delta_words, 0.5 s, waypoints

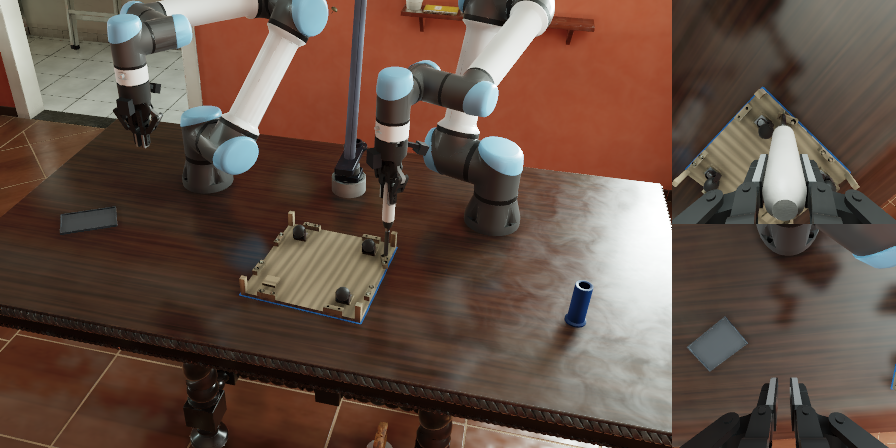R -479 800 1563, -1 100 0, 94 0 -34, 11. L 128 861 1407, 0 100 1, 43 1 -90, 29. Camera 1075, 0 56 83, 100 -1 0

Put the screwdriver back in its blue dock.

R right 0 L right 0 tipaway 0 close 10
